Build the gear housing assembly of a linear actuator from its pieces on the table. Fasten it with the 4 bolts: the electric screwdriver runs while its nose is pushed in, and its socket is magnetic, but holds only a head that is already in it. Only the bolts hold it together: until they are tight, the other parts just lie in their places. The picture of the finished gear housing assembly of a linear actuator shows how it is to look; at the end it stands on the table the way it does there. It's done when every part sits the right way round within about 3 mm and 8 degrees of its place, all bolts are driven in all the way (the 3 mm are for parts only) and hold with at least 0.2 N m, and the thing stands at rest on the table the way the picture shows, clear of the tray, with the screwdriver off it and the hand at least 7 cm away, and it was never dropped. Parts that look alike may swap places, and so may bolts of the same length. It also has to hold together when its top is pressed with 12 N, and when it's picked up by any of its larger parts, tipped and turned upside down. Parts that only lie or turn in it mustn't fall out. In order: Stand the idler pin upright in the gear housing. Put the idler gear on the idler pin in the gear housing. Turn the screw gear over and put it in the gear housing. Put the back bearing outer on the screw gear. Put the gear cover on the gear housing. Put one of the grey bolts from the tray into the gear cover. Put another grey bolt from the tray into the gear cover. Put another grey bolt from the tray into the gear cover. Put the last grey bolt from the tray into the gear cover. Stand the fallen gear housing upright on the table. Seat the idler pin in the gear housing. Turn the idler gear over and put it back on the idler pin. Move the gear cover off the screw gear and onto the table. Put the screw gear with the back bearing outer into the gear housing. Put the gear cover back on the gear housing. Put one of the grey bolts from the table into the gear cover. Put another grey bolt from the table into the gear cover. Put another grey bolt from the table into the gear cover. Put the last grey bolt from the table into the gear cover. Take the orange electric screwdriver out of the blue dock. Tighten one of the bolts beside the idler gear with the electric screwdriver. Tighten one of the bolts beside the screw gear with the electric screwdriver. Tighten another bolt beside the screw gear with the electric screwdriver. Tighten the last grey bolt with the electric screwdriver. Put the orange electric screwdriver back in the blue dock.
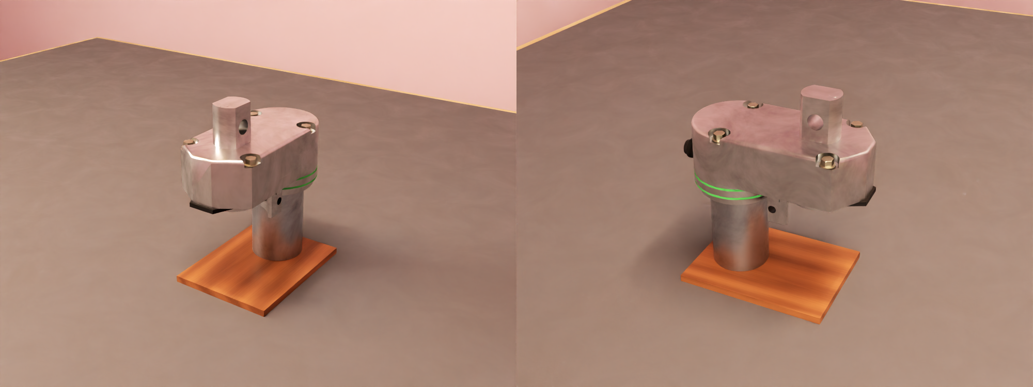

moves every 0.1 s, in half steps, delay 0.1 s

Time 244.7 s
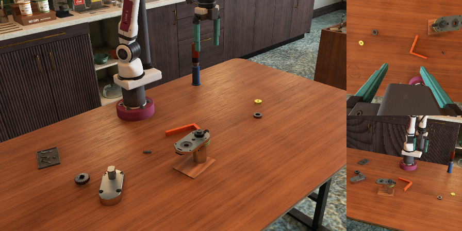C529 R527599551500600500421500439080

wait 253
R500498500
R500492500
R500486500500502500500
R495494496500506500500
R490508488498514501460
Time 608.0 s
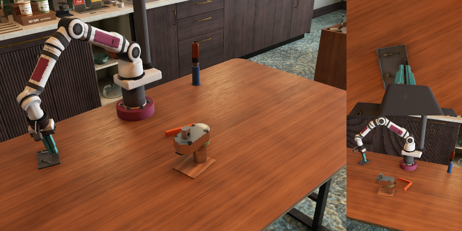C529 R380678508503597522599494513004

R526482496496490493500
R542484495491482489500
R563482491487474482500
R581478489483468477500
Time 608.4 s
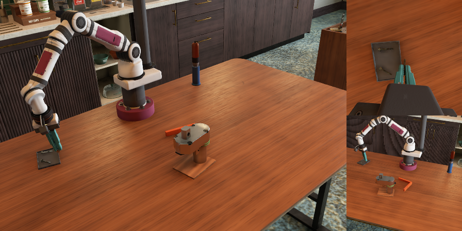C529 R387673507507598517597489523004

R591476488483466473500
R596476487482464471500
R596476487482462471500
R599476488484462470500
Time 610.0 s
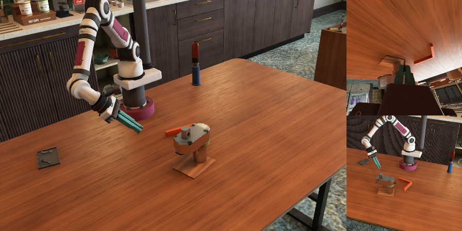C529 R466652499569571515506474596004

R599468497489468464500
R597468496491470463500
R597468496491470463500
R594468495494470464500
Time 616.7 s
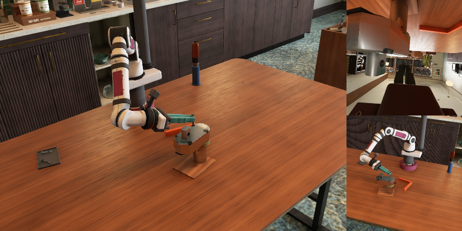C529 R509643497583531546452498588004

R500506500
R500508500
R500510500
R500508500
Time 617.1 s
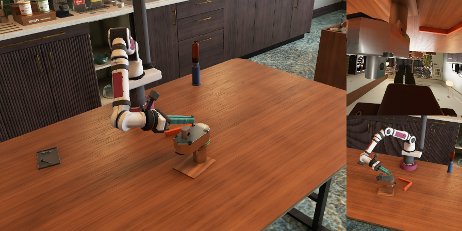C529 R509644497583531546452498588004

R501506502
R501504502
R500504500
R499504498
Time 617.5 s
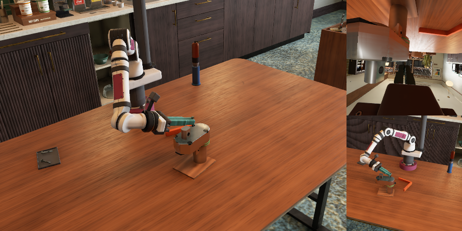C529 R509646497583531546452498588004

R499506498
R500506500
R498504501
R498504501
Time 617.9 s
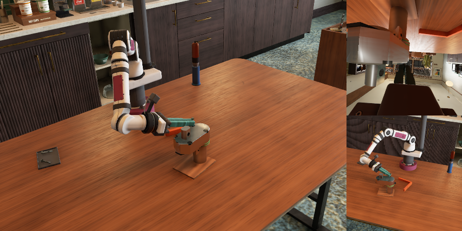C529 R509647497583531546452498588004

hold
R500502500
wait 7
R500500500500500500515
R500500500500500500510
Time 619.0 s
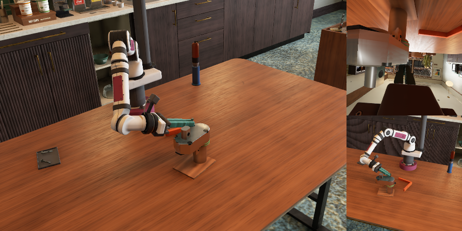C529 R509647497583531546452498588004

hold
hold
hold
hold
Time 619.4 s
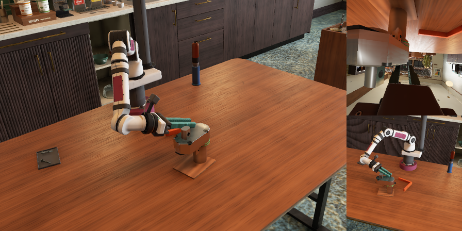C529 R509647497583531546452498588019

hold
hold
R499498498
R495490496
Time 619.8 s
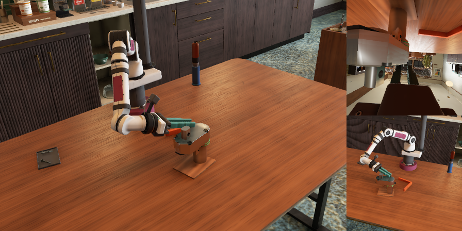C529 R509647497583531546452498588014

R492480495
R491476496
R492480495
R495490496
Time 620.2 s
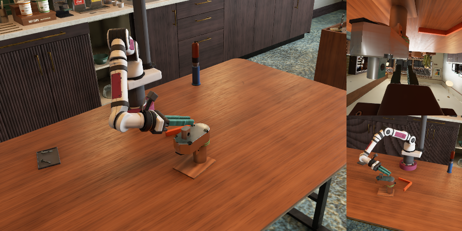C529 R507644496583531546452498588014

R499496498
hold
hold
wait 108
R500496500
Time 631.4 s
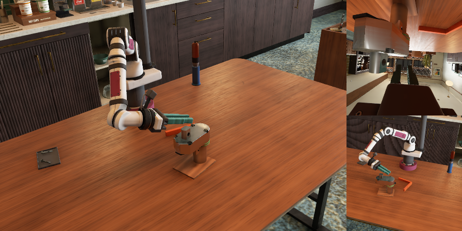C529 R507643496583531546452498588014

R497486499
R490484499494500499496
R480492498485500495500
R467504500473498495500
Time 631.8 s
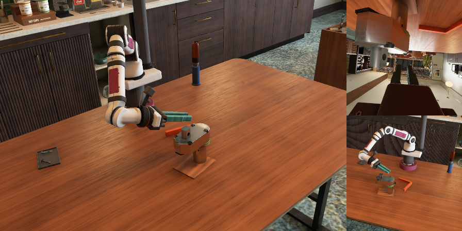C529 R505640496583532545452501588014

R451512500461498494500
R436516500452496495500
R431516499447494495500
R425518497447492498500
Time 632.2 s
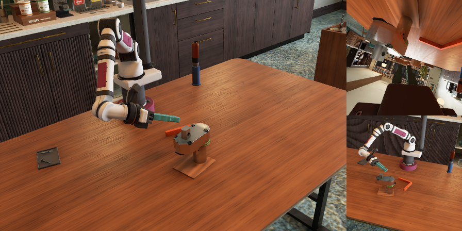C529 R494643495584540535452528583010

R422520499446492501500
R420518501446490503500
R422516499447486505500
R422516499448484507500
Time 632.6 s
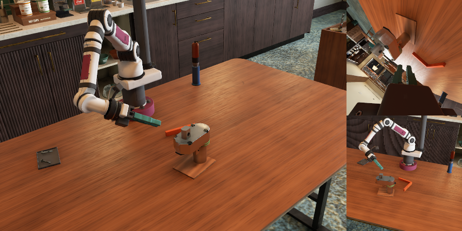C529 R480646495583550523449555566010

R422518499449484509500
R419520499450482510500
R417520500452480514500
R417518500453478515500
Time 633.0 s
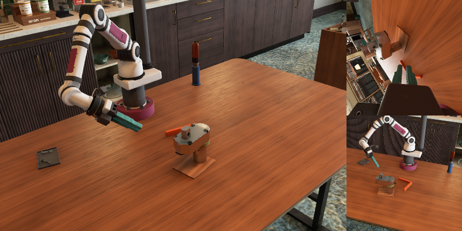C529 R462650495578562510438572532010

R415516499454478517500
R415514499455476519500
R413516500459474521500
R413516500460472523500
